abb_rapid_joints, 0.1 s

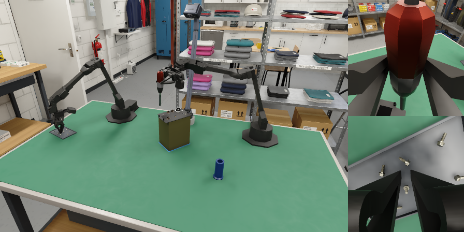R joints -38 20 105 0 56 1, 377 -715 776, -1 0 -100, -62 -79 1, 11. L joints 82 20 61 -62 58 -112, 288 -80 1131, 82 -48 -32, -50 -86 3, 33. Camera 1341 318 1507, -85 -26 -45, -29 96 0
T_ROB_R: MoveAbsJ [-37.5,19.6,105.1,-0.5,56.0,0.8], vmax, fine, tool0;
T_ROB_R: g_MoveTo 10.7;
T_ROB_L: MoveAbsJ [82.2,20.2,60.9,-61.6,57.7,-112.2], vmax, fine, tool0;
T_ROB_L: g_MoveTo 32.7;

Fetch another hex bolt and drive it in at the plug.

T_ROB_R: MoveAbsJ [-37.5,18.6,104.1,-0.5,57.9,0.8], vmax, fine, tool0;
T_ROB_L: g_MoveTo 22.7;
